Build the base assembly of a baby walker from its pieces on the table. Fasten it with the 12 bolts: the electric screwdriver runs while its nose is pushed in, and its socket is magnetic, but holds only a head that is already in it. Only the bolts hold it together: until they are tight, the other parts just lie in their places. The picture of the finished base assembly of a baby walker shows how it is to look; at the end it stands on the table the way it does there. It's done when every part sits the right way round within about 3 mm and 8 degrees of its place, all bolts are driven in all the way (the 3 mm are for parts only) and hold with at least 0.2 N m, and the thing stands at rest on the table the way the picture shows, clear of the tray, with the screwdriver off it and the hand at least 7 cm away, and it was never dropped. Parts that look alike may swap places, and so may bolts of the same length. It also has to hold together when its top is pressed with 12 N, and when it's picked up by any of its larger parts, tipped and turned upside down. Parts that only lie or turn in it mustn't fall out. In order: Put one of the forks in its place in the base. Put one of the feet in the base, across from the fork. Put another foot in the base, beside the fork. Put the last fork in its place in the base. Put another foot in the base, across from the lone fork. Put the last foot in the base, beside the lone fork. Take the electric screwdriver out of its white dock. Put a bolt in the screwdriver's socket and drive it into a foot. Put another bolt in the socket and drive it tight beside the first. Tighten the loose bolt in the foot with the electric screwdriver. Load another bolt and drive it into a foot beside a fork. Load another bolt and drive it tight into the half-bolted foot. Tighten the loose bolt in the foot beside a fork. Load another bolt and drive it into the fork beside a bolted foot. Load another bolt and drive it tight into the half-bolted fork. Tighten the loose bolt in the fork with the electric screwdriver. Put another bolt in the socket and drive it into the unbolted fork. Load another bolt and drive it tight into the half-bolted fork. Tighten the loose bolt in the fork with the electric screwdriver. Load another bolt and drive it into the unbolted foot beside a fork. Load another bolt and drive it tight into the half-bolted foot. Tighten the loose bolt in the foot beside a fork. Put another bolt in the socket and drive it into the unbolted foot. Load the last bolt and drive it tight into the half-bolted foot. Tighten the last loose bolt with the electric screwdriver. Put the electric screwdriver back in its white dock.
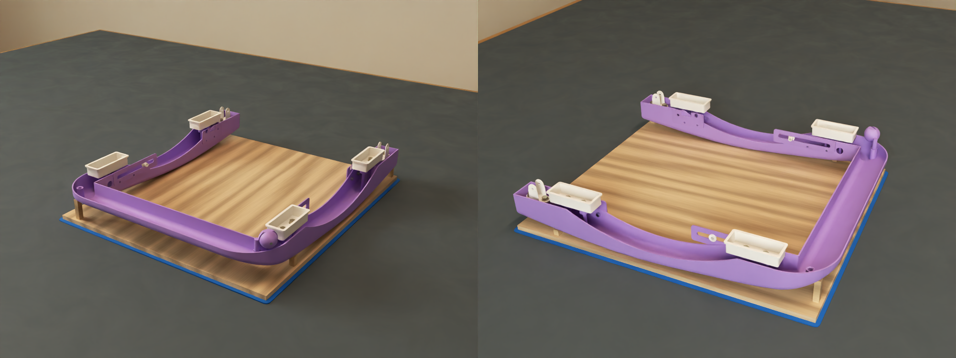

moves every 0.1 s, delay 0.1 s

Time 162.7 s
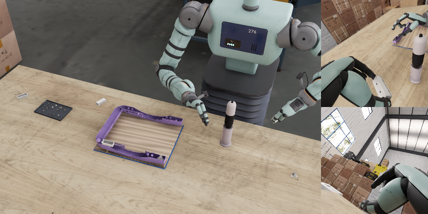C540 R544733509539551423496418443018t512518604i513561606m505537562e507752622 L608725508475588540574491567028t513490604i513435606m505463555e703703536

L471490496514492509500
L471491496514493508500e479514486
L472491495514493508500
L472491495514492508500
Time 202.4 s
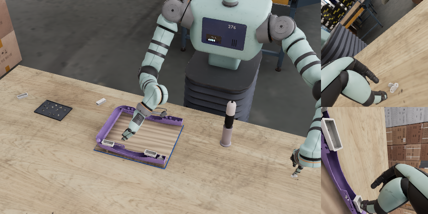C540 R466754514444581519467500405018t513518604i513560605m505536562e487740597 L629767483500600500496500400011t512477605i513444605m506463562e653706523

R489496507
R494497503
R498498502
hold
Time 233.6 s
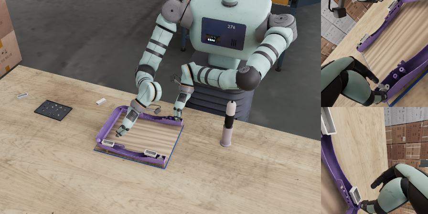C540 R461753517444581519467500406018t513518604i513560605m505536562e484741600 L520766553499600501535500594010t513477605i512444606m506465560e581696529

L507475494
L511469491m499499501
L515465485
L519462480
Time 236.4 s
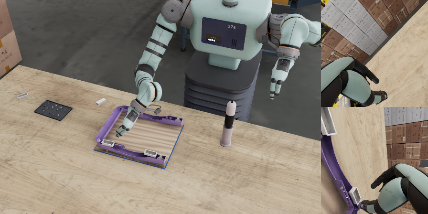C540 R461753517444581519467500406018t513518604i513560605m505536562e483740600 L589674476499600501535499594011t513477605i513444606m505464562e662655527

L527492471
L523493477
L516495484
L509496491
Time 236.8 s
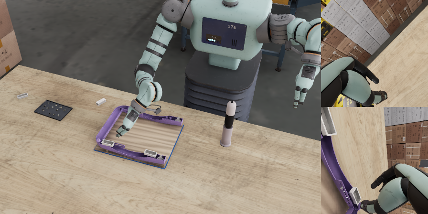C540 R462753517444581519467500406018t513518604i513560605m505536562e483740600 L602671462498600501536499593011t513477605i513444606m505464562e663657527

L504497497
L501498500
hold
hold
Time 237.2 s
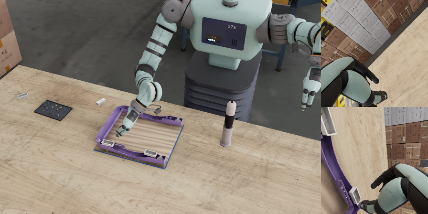C540 R461753517444581519467500406018t513518604i513560605m505536562e483740600 L604670459499600501535500594011t513477605i513444606m505464562e663657527

hold
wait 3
B500498500
B500493500
B500484500
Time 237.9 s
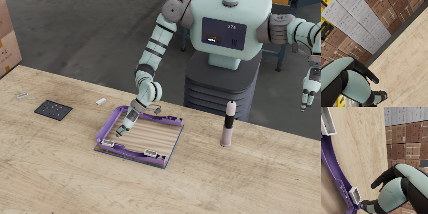C540 R461753517444581519467500406018t513518604i513560605m505536562e483740600 L604670459498600501535500594011t513477605i513444606m505464562e663657527

B500475500
B500466500
B500457500
B500450500
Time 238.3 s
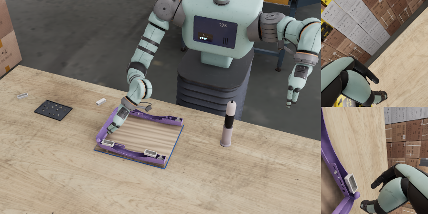C540 R450753522444581519467500406018t513518604i513560605m505536562e473740604 L592670464498600501535500594011t513477605i513444606m505464562e653657531

B500444500
B500440500
B500436500
B500433500
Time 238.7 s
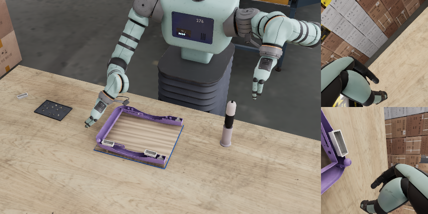C540 R426753531444581519467500406018t513518604i513560605m505536562e451740613 L569670474499600501535500594011t513477605i513444606m505464562e631657540

B500432500
B500433500
B500434500
B500437500
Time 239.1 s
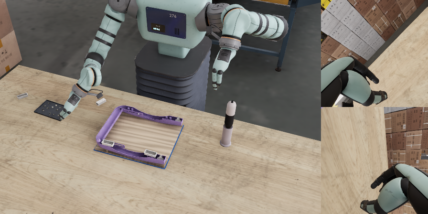C540 R398753542444581519467500406018t513518604i513560605m505536562e423740624 L541670485499600501535500594011t513477605i513444606m505464562e603657551

B500442500
B500447500
B500454500
B500462500
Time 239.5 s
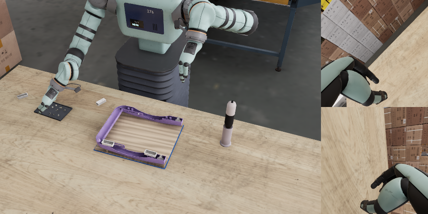C540 R372753553444581519467500405018t513518604i513560605m505536562e394740636 L515670496499600501535500594011t513477605i513444606m505464562e575657563

B500470500
B500479501
B500489501
hold
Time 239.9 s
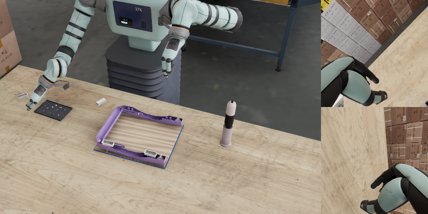C540 R364753556445581519467500405018t513518604i513560605m505536562e386740639 L506670499499600501535500594011t513477605i513444606m505464562e567657567

hold
hold
hold
hold
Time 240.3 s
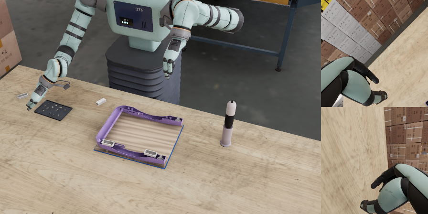C540 R365753556444581519467500405018t513518604i513560605m505536562e385740639 L508670499498600501535500594011t513477605i513444606m505464562e566657567

hold
hold
hold
hold
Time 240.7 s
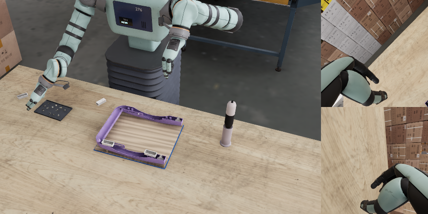C540 R364753556444581519467500405018t513518604i513560605m505536562e385740639 L507670499499600501535500594011t513477605i513444606m505464562e566657567

hold
hold
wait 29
R499499503500499500500
R497500505500498499500
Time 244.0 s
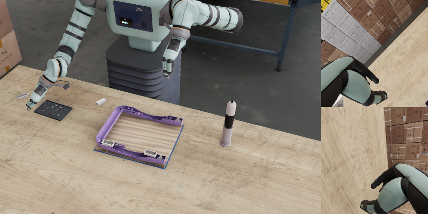C540 R364753556444581519468500405018t513518604i513560605m505536562e385740639 L507670499499600501535500594011t513477605i513444606m505464562e566657567

R493502510500495498500
R487504516500492497500
R482506522500488495500
R478507527501485494500
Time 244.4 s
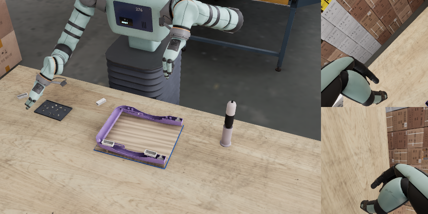C540 R360755561445583513477501403018t513518604i513560605m505536562e381741645 L507670499498600501535500594011t513477605i513444606m505464562e566657567

R476508530501484493500
R476509530501483493500
R476508530501483493500
R476508530501483493500
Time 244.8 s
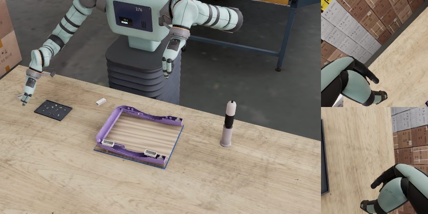C540 R350759573452587502503504400018t513518604i513560605m505536562e369738664 L507670499499600501535500594011t513477605i513444606m505464562e566657567

R476509530501483492500
R476508531501483492500
R477508531500483493500
R477510530500483493500
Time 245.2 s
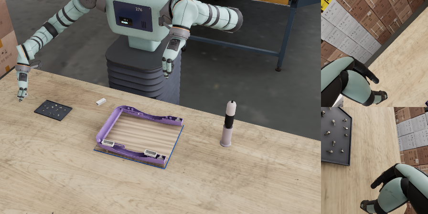C540 R341764586462592492529503404018t513518604i513560605m505536562e360730681 L507670499499600501535500594011t513477605i513444606m505464562e566657567

R480509527500485494500
R485507522500489496500
R490506516501492497500
R495504511501496498500
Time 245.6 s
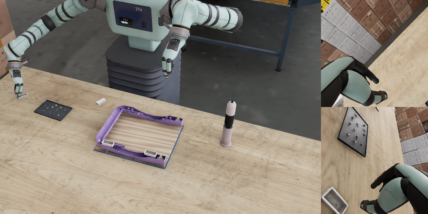C540 R333768596472595485548500412018t513518604i513560605m505536562e357724690 L507670499499600501535500594011t513477605i513444606m505464562e566657567

R499501506
R500499503500499500500
hold
R501499500
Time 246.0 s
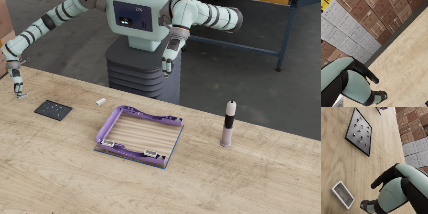C540 R332769598474595484550500414018t513518604i513560605m505536562e357724691 L507670499499600501535500594011t513477605i513444606m505464562e566657567

hold
hold
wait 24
R501499502
R502499505
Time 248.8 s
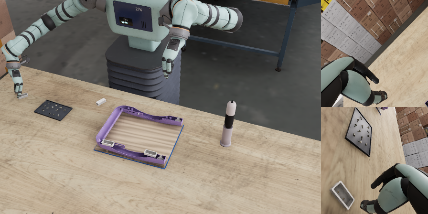C540 R332769598474595485550500414018t513518604i513560605m505536562e357724691 L507670499499600501535500594011t513477605i513444606m505464562e566657567

R502500508
R503502512
R504504514
R505507514
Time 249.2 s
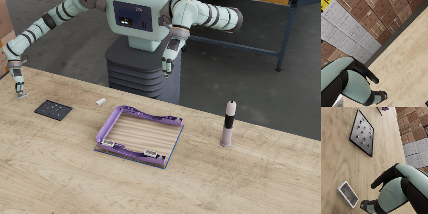C540 R333770601474595484550500414018t513518604i513560605m505536562e358724694 L507670499499600501535500594011t513477605i513444606m505464562e566657567

R504510511
R502511507
R501510504
R501507502
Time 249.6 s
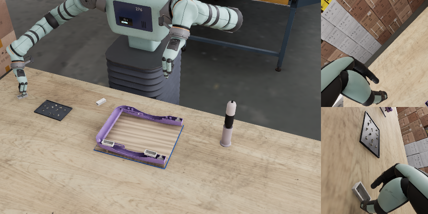C540 R334775606474595484550500414018t513518604i513560605m505536562e360726698 L507670499499600501535500594011t513477605i513444606m505464562e566657567

R501504501
R501502501
hold
hold
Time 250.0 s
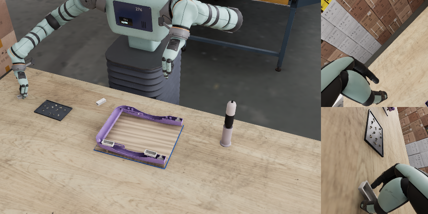C540 R334777606474595484550500414018t513518604i513560605m505536562e361727698 L507670499499600501535500594011t513477605i513444606m505464562e566657567

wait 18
Rt500504500i500495500
Rt500505500
Rt500505500i500494500
Rt500504500i500494500
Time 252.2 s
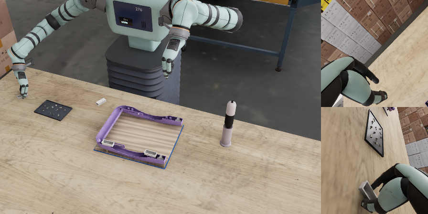C540 R335778606474595485550500414012t513522604i513557606m506536562e361727698 L507670499499600501535500594011t513477605i513444606m505464562e566657567

Rt499504500i500494500
Rt499500500i500498500
Rt500504499i501495498m500500499
Rt501506498i501494498m500500497
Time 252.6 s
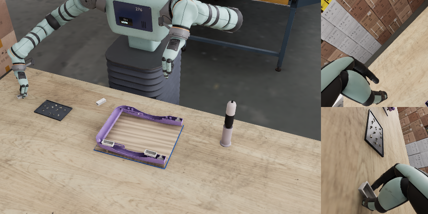C540 R335778606474595485550500414009t512523605i513553606m506536562e361727698 L507670499499600501535500594011t513477605i513444606m505464562e566657567

Rt501508498i501493498
Rm500500497
Rm500500497
hold
R501497501m500500497
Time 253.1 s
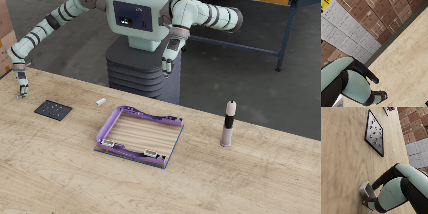C540 R335778606474595485550500414007t513525604i513551605m506537558e361727698 L507670499499600501535500594011t513477605i513444606m505464562e566657567

R501494501
R501490501
R504487500500499500500
R508485499500497500500e498497500
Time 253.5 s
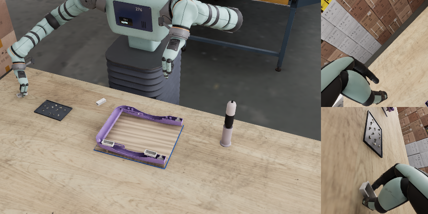C540 R335776606474595485550500414007t513525604i513551605m506537555e360726698 L507670499499600501535500594011t513477605i513444606m505464562e566657567

R514484498500493500500
R521483496500489500500
R528484494500486499500
R533484492500484499500
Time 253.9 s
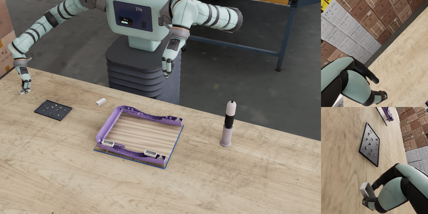C540 R341769605475595482559500419007t513525604i513551605m506537555e359723699 L507670499499600501535500594011t513477605i513444606m505464562e566657567

R536485492500483500500t501507499
R537486493499482500500
R537486492500481499500
R537486491500482499500t501506498
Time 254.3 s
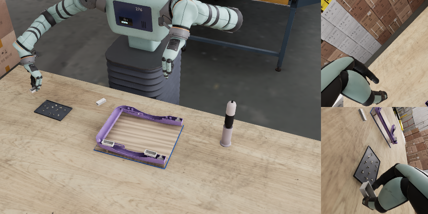C540 R356763601480595476577500437006t513525605i513552605m506537555e357721696 L507670499499600501535500594011t513477605i513444606m505464562e566657567

R536488491500482499500e497502481
R535490492500482499500
R535492493500482499500
R536494493500482499500
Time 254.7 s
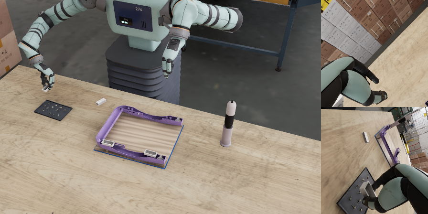C540 R372758597488595472592500460006t513525604i513552605m506537555e355721688 L507670499499600501535500594011t513477605i513444606m505464562e566657567

R535495493500482500500
R535495493500482500500
R536495492500482499500
R536495491500482499500
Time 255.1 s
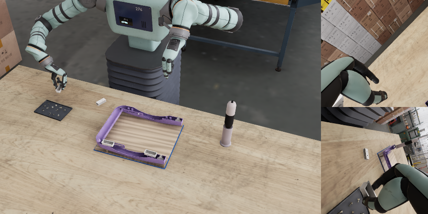C540 R388757593496595470599500486006t513525604i513552605m506537555e354722678 L507670499499600501535500594011t513477605i513444606m505464562e566657567

R535495491500482499500e507507467
R534495491500483500500
R534495491500483500500
R534496492500482499500
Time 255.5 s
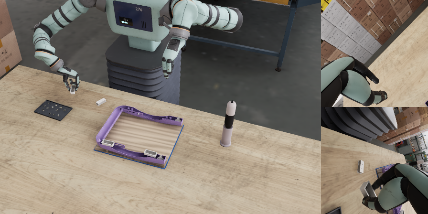C540 R404755589504595470599500514006t513525604i513552605m506537555e357724663 L507670499499600501535500594011t513477605i513444606m505464562e566657567

R535495493499482499500
R536495493499483500500
R537495493500483500500
R536496492500482500500
